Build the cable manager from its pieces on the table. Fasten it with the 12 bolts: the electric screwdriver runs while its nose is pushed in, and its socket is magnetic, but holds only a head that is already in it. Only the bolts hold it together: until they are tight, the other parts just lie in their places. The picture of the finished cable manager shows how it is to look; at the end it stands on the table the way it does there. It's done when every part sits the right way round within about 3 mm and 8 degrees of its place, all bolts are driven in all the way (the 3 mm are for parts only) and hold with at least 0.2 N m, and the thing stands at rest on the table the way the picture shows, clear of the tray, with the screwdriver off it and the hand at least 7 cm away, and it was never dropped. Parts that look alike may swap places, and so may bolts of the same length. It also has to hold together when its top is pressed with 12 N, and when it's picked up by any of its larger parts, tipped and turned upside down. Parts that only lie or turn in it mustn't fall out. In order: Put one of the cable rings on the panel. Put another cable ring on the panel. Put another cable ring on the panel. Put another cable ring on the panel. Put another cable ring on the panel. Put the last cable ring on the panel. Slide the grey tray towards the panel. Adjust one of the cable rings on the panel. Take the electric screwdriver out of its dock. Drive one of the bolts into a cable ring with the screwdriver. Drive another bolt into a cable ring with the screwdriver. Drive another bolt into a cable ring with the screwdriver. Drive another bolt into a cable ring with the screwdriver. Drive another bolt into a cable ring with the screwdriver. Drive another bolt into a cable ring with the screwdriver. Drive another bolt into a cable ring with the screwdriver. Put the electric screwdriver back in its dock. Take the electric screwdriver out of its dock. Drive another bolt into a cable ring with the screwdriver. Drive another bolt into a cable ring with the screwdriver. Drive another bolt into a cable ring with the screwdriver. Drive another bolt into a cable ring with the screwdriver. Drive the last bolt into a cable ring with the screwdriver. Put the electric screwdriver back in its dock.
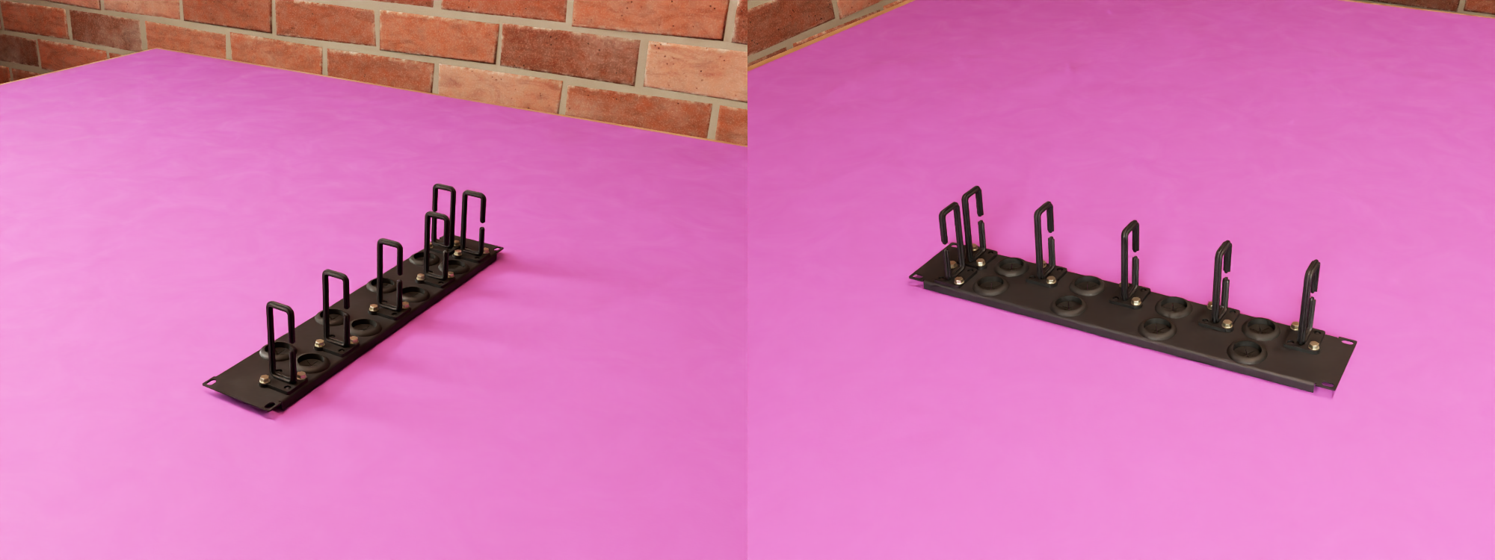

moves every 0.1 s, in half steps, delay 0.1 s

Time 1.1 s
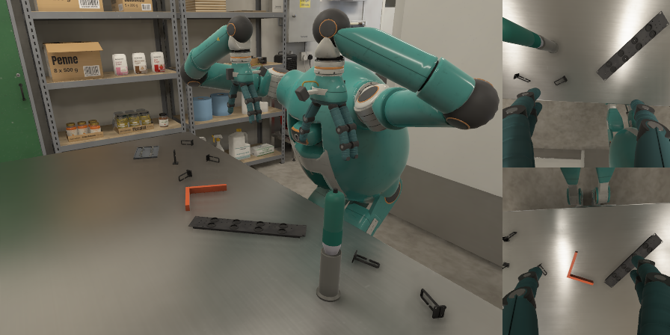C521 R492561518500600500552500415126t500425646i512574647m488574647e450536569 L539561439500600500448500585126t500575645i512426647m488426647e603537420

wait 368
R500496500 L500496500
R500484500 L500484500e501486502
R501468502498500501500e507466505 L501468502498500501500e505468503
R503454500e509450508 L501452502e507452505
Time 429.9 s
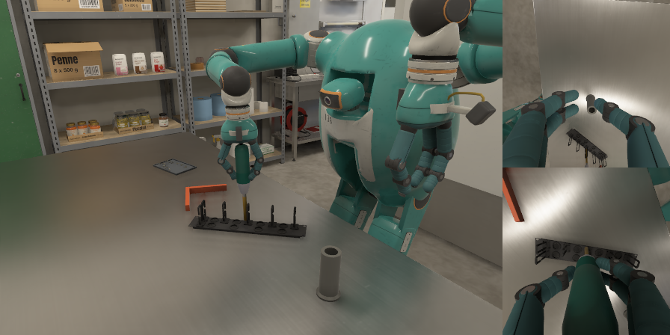C521 R493589466504600500600496502026t500478644i512521646m488522646e478527540 L559556372500600500415500448022t500520645i512481647m488482646e632507386

R501508502
hold
hold
hold
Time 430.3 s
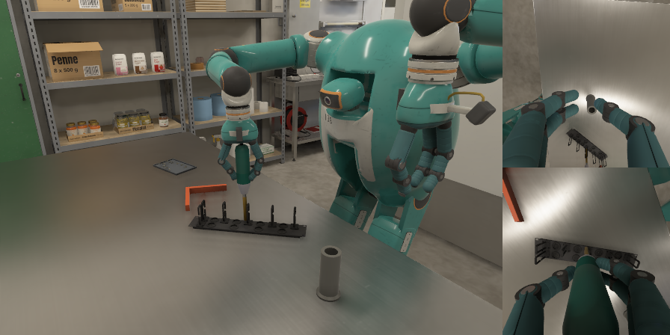C521 R493589466504600500600496502026t500478644i512521646m488522646e478527540 L559556372500600500415500448022t500520645i512481647m488482646e632507386

hold
hold
hold
R498508501
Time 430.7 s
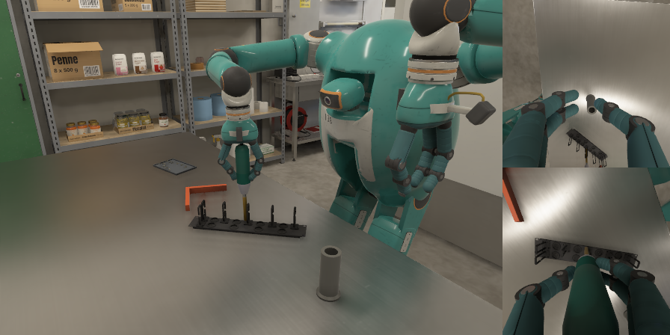C521 R493589466504600500600496502026t500478644i512521646m488522646e478527540 L559556372500600500415500448022t500520645i512481647m488482646e632507386

hold
R501508502
hold
Rm500479492
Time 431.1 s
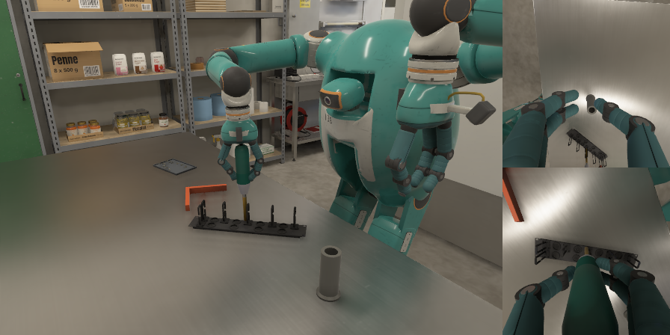C521 R493590467504600500600496503026t500478644i512521646m488522646e478527541 L559556372500600500415500448022t500520645i512481647m488482646e632507386

hold
hold
hold
Ri500480492
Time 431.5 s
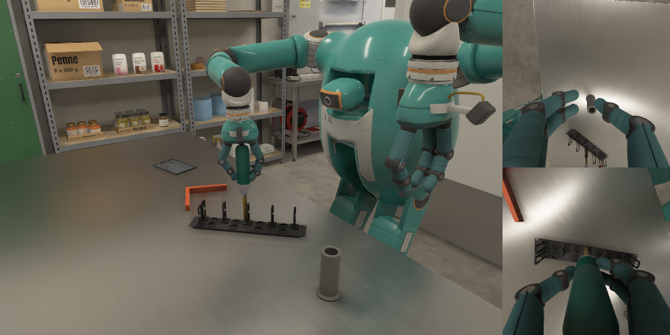C521 R493590467504600500600496503026t500478644i512522646m488522646e478527541 L559556372500600500415500448022t500520645i512481647m488482646e632507386

hold
hold
hold
R498506501
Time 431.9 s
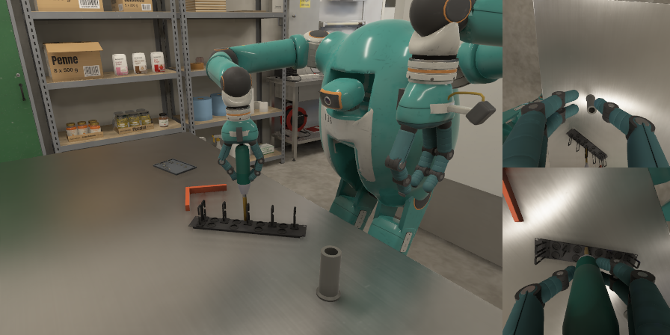C521 R493590467504600500600496502026t500478644i512522645m488522646e478527541 L559556372500600500415500448022t500520645i512481647m488482646e632507386

R498504501
R496500501500500497500
R491498502499500493500
R483500504496500485500
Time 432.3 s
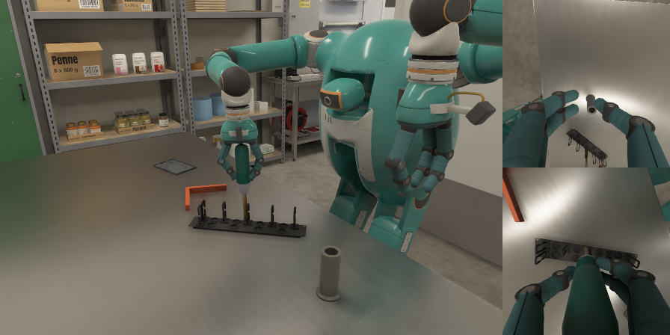C521 R492589467505600500600495502026t500478644i512522645m488522646e478527541 L559556372500600500415500448022t500520645i512481647m488482646e632507386

R473502504495500478500
R467504507495500475500
R465506508494500474500
R465508508494500474500
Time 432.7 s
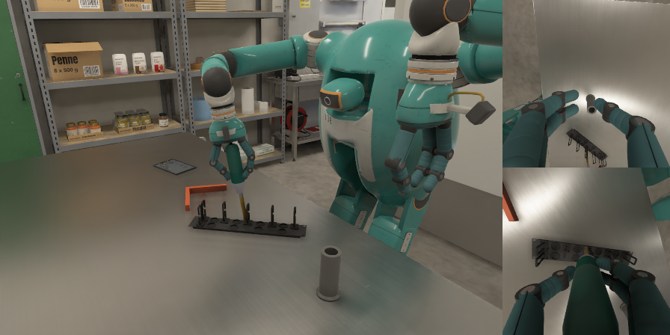C521 R487589468521598496598479503026t500478644i512522646m488522646e477531545 L559556372500600500415500448022t500520645i512481647m488482646e632507386

R468510508495500475500
R475508505496500480500
R484504503497500487500
R493500501498500494500
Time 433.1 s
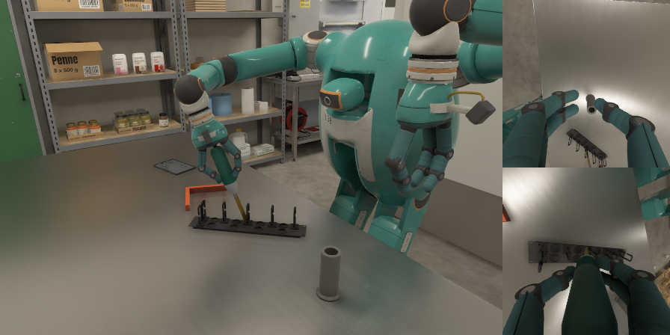C521 R481591469536593493593464504026t500478644i512522646m488522646e477533546 L559555372500600500415500448022t500520645i512481647m488482646e632507386

R494494499
R491492502
R488490505
R488494505
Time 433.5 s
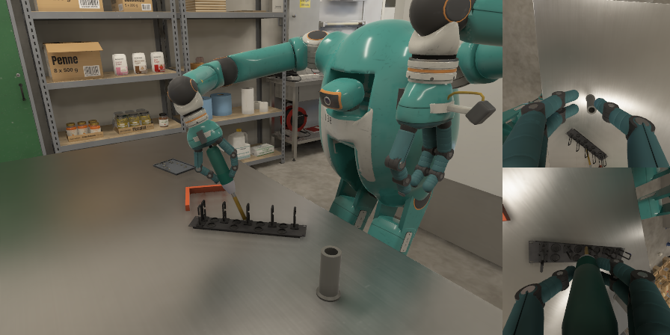C521 R480590469539592492592462504027t500478644i512522646m488522646e477534546 L559555372500600500415500448022t500520645i512481647m488482646e632507386

R491496502
R496498501
hold
hold
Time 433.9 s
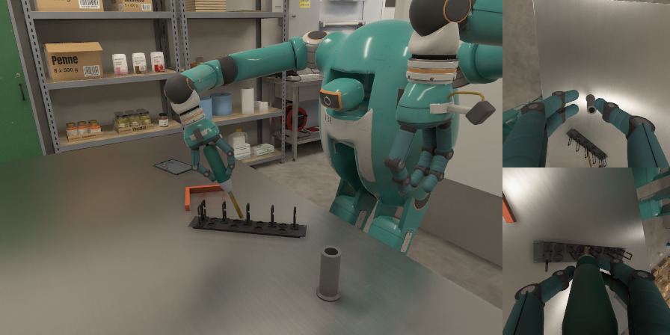C521 R478590470538592492592462504027t500478644i512522646m488522646e477533546 L559556372500600500415500448022t500520645i512481647m488482646e632507386

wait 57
R502494499501500502500
R506486498502500506500
R512472495503500513500
R519456492504500520500
